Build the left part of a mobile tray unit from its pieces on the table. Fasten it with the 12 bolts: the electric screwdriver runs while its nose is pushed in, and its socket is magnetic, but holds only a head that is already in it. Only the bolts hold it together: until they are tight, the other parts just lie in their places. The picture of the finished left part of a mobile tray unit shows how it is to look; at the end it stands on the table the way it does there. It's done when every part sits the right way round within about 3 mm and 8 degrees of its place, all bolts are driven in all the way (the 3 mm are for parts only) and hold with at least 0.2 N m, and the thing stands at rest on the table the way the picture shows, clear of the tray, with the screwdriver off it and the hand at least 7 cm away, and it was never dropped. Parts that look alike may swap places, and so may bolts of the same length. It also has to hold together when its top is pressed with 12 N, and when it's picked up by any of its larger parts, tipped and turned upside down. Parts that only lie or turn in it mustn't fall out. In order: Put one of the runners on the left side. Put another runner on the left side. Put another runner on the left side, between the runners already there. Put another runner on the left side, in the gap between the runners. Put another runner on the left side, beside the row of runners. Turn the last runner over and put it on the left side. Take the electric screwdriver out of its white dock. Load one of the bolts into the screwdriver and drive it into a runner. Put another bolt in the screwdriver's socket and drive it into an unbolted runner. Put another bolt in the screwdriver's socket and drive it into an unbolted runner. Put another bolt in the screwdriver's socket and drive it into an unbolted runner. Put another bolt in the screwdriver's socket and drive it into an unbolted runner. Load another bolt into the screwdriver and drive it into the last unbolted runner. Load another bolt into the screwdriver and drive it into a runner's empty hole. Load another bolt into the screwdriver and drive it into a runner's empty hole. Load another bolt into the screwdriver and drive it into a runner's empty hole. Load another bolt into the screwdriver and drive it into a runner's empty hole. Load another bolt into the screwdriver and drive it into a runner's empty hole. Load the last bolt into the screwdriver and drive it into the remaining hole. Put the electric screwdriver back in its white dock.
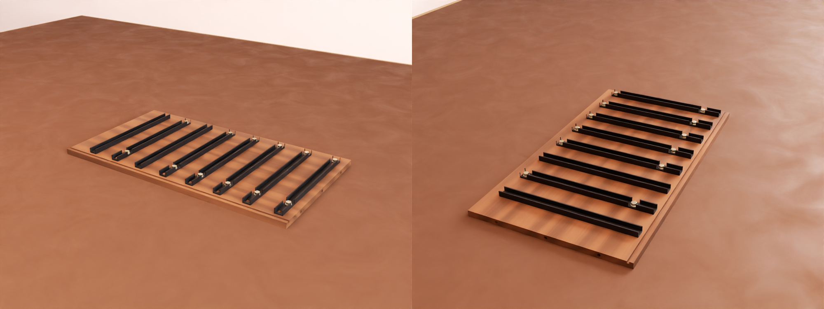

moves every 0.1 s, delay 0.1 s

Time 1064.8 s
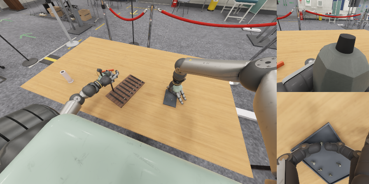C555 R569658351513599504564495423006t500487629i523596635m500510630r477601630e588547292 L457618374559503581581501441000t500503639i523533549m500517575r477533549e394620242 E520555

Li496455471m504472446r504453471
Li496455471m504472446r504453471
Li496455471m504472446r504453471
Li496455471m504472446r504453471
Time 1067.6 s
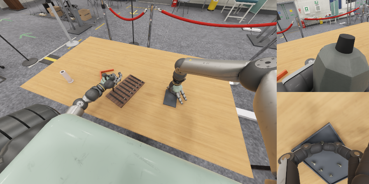C555 R569658351513599504564495423000t500491628i523599632m500506630r477598633e588547291 L465617366560499580577528443000t500503639i523533549m500517575r477533549e396620237 E520555

R500493499i500494504r500495504 L518508484512500513500t500493497i496455471m504472446r504453471
R501487499i500496503r500496503 L516508485511500512500i496455471m504472446r504453471
R501484499i500497502 L512506488509501509500i496455471m504472446r504453471
R501485499i500495503 L509504491507501507500t500492497i496455471m504473445r504453471
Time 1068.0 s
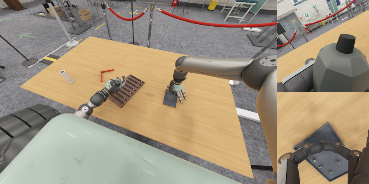C555 R569654351513599504564495424000t500491629i523593637m500506630r477593637e588545291 L472620360560497580570551449000t500502639i523533549m500517575r477533549e398620232 E520555

R501490500i500496502r500499501 L506501494505500504500t500491497i496455471m504473445r504453471
Ri500496502r500498501 L503498496504500502500t500490496i496455471m504473445r504453471
Rt500503498i500496502r500499501 L502495497502501502500t500489496i496455471m504473445r504453471
Ri500495503 L502494498501501501500i496455471m504473445r504453471
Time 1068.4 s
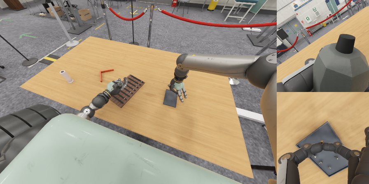C555 R569651351513599504564495423000t500491629i523587640m500506630r477590639e589542290 L475620358560496580567558453000t500502639i523533549m500517575r477533549e399621230 E520555

Lt500494498i496455471m504472446r504453471
Ri500497502 L501498498t500495498i496455471m504472446r504453471
L501498498500500501500i496455471m504473445r504453471
Li496455471m504472446r504453471
Lt500492497i496455471m504472446r504453471
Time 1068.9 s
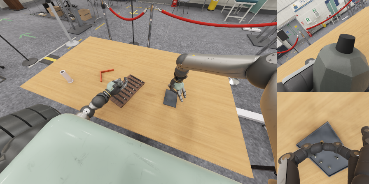C555 R569651351513599504564495423000t500491629i523583643m500506630r477590639e589542290 L475619357561495579566559453000t500503639i523533549m500517575r477533549e398620231 E520555

Lt500491497i496455471m504472446r504453471
Lt500490496i496455471m504472446r504453471
Lt500489496i496455471m504472446r504453471
Lt500488495i496455471m504472446r504453471
Lt500491496i496455471m504472446r504453471
Lt500494498i496455471m504473445r504453471
Lt500495498i496455471m504472446r504453471
Li496455471m504473445r504453471
Li496455471m504473445r504453471
Lt500493498i496455471m504473445r504453471
Lt500491497i496455471m504473445r504453471
Lt500490497i496455471m504473445r504453471
Lt500489496i496455471m504473445r504453471
Lt500490496i496455471m504473445r504453471
Lt500493497i496455471m504473445r504453471
Lt500495498i496455471m504472446r504453471
Li496455471m504472446r504453471
Lt500494498i496455471m504472446r504453471
Lt500492497i496455471m504472446r504453471
Lt500491497i496455471m504472446r504453471
Lt500490496i496455471m504472446r504453471
Lt500489496i496455471m504472446r504453471
Lt500488495i496455471m504472446r504453471
Lt500489496i496455471m504472446r504453471
Lt500494498i496455471m504473445r504453471
Lt500495498i496455471m504472446r504453471
Li496455471m504473445r504453471
Li496455471m504472446r504453471
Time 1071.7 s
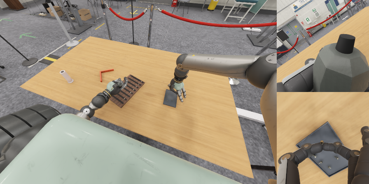C555 R569651351513599504564495423000t500491629i523582643m500506630r477590639e589542290 L475619357561495579566559453000t500503639i523533549m500517575r477533549e398620231 E520555

Lt500493497i496455471m504472446r504453471
Lt500491497i496455471m504472446r504453471
Rm500496498 Lt500490496i496455471m504472446r504453471
Lt500489496i496455471m504472446r504453471
Lt500488495i496455471m504472446r504453471
Lt500489496i496455471m504472446r504453471
Rm500495497 Lt500494498i496455471m504473445r504453471
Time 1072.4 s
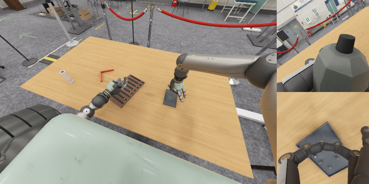C555 R569651351513599504564495423000t500491629i523582643m500506630r477590639e589542290 L475619357561495579566559453000t500502639i523533549m500517575r477533549e398620231 E520555

Lt500495498i496455471m504472446r504453471
Lt500495498i496455471m504473445r504453471
Li496455471m504472446r504453471
Lt500493497i496455471m504472446r504453471
Lt500491497i496455471m504472446r504453471
Lt500490497i496455471m504472446r504453471
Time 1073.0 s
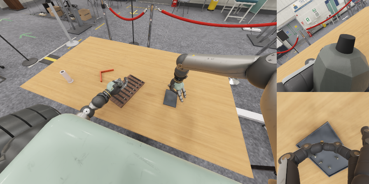C555 R569651351513599504564495423000t500491629i523582643m500506630r477590639e589542290 L475619357561495579566559453000t500502639i523533549m500517574r477533549e398620231 E520555

Lt500489496i496455471m504472446r504453471
Lt500488495i496455471m504472446r504453471
Lt500492497i496455471m504472446r504453471
Lt500494498i496455471m504473445r504453471
Lt500495498i496455471m504472446r504453471
Li496455471m504473445r504453471
Li496455471m504473445r504453471
Lt500492497i496455471m504473445r504453471
Lt500491497i496455471m504473445r504453471
Lt500490496i496455471m504473445r504453471
Lt500488495i496455471m504473445r504453471
Lt500488495i496455471m504473445r504453471
Lt500491497i496455471m504473445r504453471
Lt500494498i496455471m504473445r504453471
Lt500495498i496455471m504472446r504453471
Li496455471m504472446r504453471
Li496455471m504472446r504453471
Lt500492497i496455471m504472446r504453471
Lt500491497i496455471m504472446r504453471
Lt500490497i496455471m504472446r504453471
Lt500489496i496455471m504472446r504453471
Lt500488495i496455471m504472446r504453471
Lt500492497i496455471m504472446r504453471
Lt500494498i496455471m504473445r504453471
Lt500495498i496455471m504472446r504453471
Li496455471m504473445r504453471
Li496455471m504473445r504453471
Lt500492497i496455471m504473445r504453471
Lt500491497i496455471m504473445r504453471
L502495497t500489496i496455471m504473445r504453471
L504490495500500501500t500488496i496455471m504473445r504453471
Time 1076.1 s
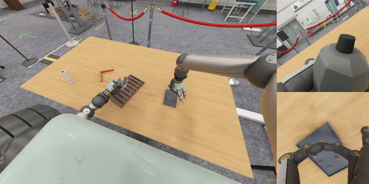C555 R569651351513599504564495423000t500491629i523582643m500506630r477590639e589542290 L475619357561495579566559453000t500503639i523533549m500517574r477533549e398620231 E520555

Rm500495498 L512486488502502503500t500488495i496455471m504473445r504453471
L521484480505505505500t500493497i496455471m504473445r504453471
R497495498500503500500 L532485470508507506500t500495498i496455471m504473445r504453471
R494489498500506500500 L541487461511509507500i496455471m504473445r504453471
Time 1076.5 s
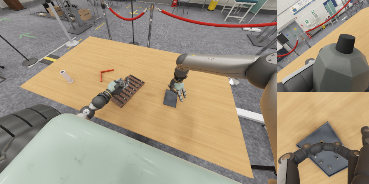C555 R569651351513599504564495423000t500491629i523582643m500505630r477590639e589542290 L480614353564494577562563453000t500502639i523533549m500517574r477533549e398620230 E520555

R488480497501512500500 L546492456513511509500i496455471m504473445r504453471
R483471496501518499500t500504497 L548497453513512510500t500493497i496455471m504473445r504453471
R478467496500524499500 L547501453513512509500t500491497i496455471m504473445r504453471
R473466495500530499500e477482505 L546505454514512509500t500490496i496455471m504473445r504453471
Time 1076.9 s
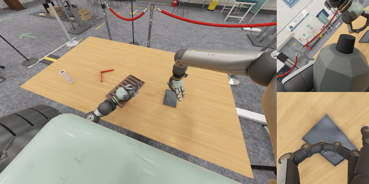C555 R564643350514599502550495413000t500491629i523582643m500505631r477590639e587539291 L499611335575490565547578458000t500503639i523533549m500517574r477533549e399620226 E520555

R471469494500533499500e471476505 L545508456514512510500t500489496i496455471m504473445r504453471
R470473492500534498500e470477504 L544509456514512510500t500488496i496455471m504473445r504453471
R469477491501536499500e472483503 L543513455514513511500t500492497i496455471m504473445r504453471
R471482490501536499500e475486501 L541517455514513511500t500494498i496455471m504473445r504453471
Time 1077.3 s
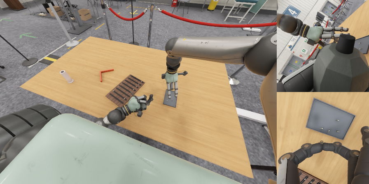C555 R552630348515599496504495400000t500491629i523582643m500505631r477590639e577530292 L520615315587489549529591470000t500502639i523533549m500517574r477533549e403622226 E520555

R471487489500536499500m500496498e476489501 L540520457514513511500t500495498i496455471m504472446r504453471
R471490489500535499500e479492502 L537520461514512510500i496455471m504472446r504453471
R471494488501535499500 L532521465513512510500i496455471m504472446r504453471
R472497488501535499500e487501502 L526519472511510509500t500492497i496455471m504472446r504453471
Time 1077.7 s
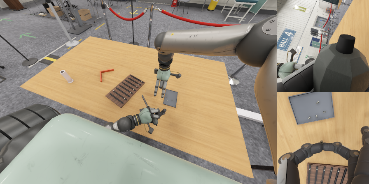C555 R539624343513599489452497413000t500491629i523582643m500505631r477590639e567524293 L537623297595493530511599487000t500503639i523533549m500517574r477533549e407625230 E520555

R473503487500536499500 L519515480508508507500t500491497i496455471m504472446r504453471
R473507487500535499500e492506502 L512509487505505505500t500490496i496455471m504472446r504453471
R476513485501532499500 L506505493t500489496i496455471m504472446r504453471
R480516483501528499500e503514503 L502501497501501502500t500488495i496455471m504472446r504453471
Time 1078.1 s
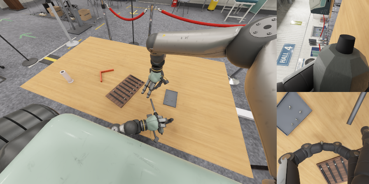C555 R526625338508599485414499449000t500491629i523582643m500505630r477590639e563526294 L546630287598499519501600499000t500503639i523533549m500517574r477533549e410628235 E520555

R486516482500522500500 Lt500491497i496455471m504472446r504453471
R492512483500515500500 Lt500494498i496455471m504472446r504453471
R496507485501508500500 Lt500495498i496455471m504472446r504453471
R500502489 Li496455471m504472447r504453471
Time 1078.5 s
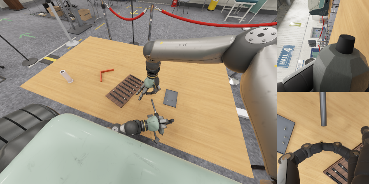C555 R519632331504599484402500481000t500491629i523582643m500505631r477590639e566531295 L546630287598500518500600500000t500502639i523533549m500517574r477533549e410628235 E520555

R501499493 Li496455471m504472447r504453471
L500499499501500501500t500492497i496455471m504472447r504453471
Lt500491497i496455471m504472447r504453471
Lt500490496i496455471m504472447r504453471
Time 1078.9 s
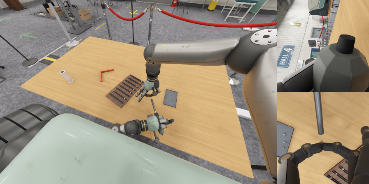C555 R519632328503599484401501483000t500491629i523582643m500505631r477590639e568532295 L546630287598500518500600500000t500503639i523533549m500517574r477533549e410628235 E520555

Lt500489496i496455471m504472447r504453471
Lt500488495i496455471m504472447r504453471
Lt500490496i496455471m504472447r504453471
Lt500494498i496455471m504473445r504453471
Lt500495498i496455471m504473445r504453471
Li496455471m504472446r504453471
Lt500494498i496455471m504472446r504453471
Lt500493498i496455471m504472446r504453471
Lt500491497i496455471m504472446r504453471
Lt500490497i496455471m504472446r504453471
Lt500489496i496455471m504472446r504453471
Lt500488495i496455471m504472446r504453471
Lt500493497i496455471m504472446r504453471
Lt500494498i496455471m504472446r504453471
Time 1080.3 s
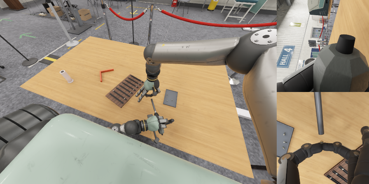C555 R519632328503599484402501483000t500491629i523582643m500505631r477590639e568532295 L546630287598500518500600500000t500503639i523533549m500517574r477533549e410628235 E520555

Lt500495498i496455471m504472446r504453471
Li496455471m504472447r504453471
Lt500493497i496455471m504472447r504453471
Lt500491497i496455471m504472447r504453471
Lt500490497i496455471m504472447r504453471
Lt500489496i496455471m504472447r504453471
Lt500488495i496455471m504472447r504453471
Lt500492497i496455471m504472447r504453471
Lt500494498i496455471m504473445r504453471
Lt500495498i496455471m504472446r504453471
Li496455471m504472447r504453471
Li496455471m504472447r504453471
Lt500492497i496455471m504472447r504453471
Lt500491497i496455471m504472447r504453471
Lt500489496i496455471m504472447r504453471
Lt500488496i496455471m504472447r504453471
Lt500488495i496455471m504472447r504453471
Lt500492497i496455471m504473445r504453471
Lt500494498i496455471m504473445r504453471
Lt500495498i496455471m504472446r504453471
Li496455471m504472446r504453471
Li496455471m504472446r504453471
Rm500497499 Lt500492497i496455471m504472446r504453471
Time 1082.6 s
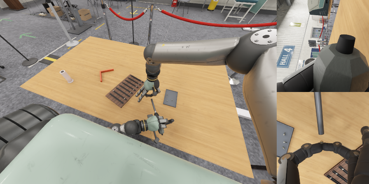C555 R519632328503599484402501483000t500491629i523582643m500505630r477590639e568532295 L546630287598500518500600500000t500503639i523533549m500517574r477533549e410628235 E520555

Lt500491497i496455471m504472446r504453471
Lt500490496i496455471m504472446r504453471
Lt500488496i496455471m504472446r504453471
Lt500487495i496455471m504472446r504453471
Lt500490496i496455471m504472446r504453471
Lt500494498i496455471m504472447r504453471
R500499498499501501500i500500499 Lt500495498i496455471m504473445r504453471
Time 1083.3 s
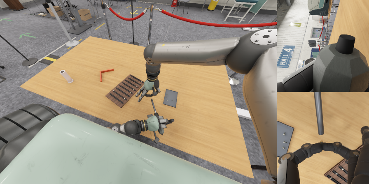C555 R519632328503599484402501483000t500491629i523582643m500505631r477590639e568532295 L546630287598500518500600500000t500502639i523533549m500517574r477533549e410628235 E520555

R501499497498502505500i500501499 Li496455471m504472446r504453471
R502499496497503510500r500502499 Li496455471m504472447r504453471
R503498494495504516500i500502499 Lt500492497i496455471m504472447r504453471
R503497493494504518500i500502499r500502498 Lt500491497i496455471m504472447r504453471
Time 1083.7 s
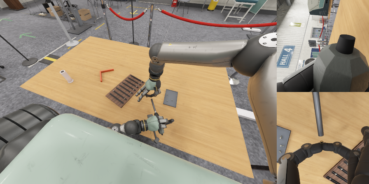C555 R519632327492598480402490486000t500491629i523583643m500505631r477591639e573533294 L546630287598500518500600500000t500503639i523533549m500517574r477533549e410628235 E520555

R502498494495504515500t500503498m500498499 Lt500490496i496455471m504472447r504453471
R501499494497503510500i500502499r500499500 Lt500488496i496455471m504472447r504453471
R500499494499502505500r500497502 Lt500488495i496455471m504472447r504453471
R500499495r500495503 Lt500490496i496455471m504472447r504453471
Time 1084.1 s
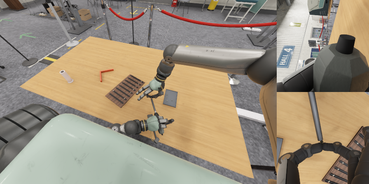C555 R519632325473593475405470492000t500491629i523585642m500505631r477591638e587539291 L546630287598500518500600500000t500502639i523533549m500517574r477533549e410628235 E520555

R501501496 L500499499t500494497i496455471m504473445r504453471
R501502497 Lt500495498i496455471m504472446r504453471
R501502497i500501499 Li496455471m504473445r504453471
R501502497502499500500 L500500501500501502500t500493498i496455471m504473445r504453471
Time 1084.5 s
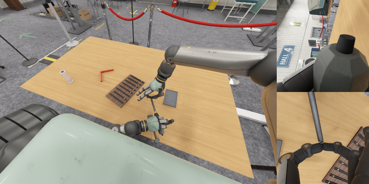C555 R519632324472593475405469493000t500491629i523585641m500506631r477587641e589540290 L546630286598500518500600500000t500503639i523533549m500517574r477533549e410628235 E520555

R501501497505499501500 L500503501499501507500t500492497i496455471m504473445r504453471
R500500496507500501500 L501506500498500512500t500491497i496455471m504473445r504453471
R501498496509500501500 L501508500498500516500t500489496i496455471m504473445r504453471
R501497496509500502500 L500510500497501519500t500488496i496455471m504473445r504453471
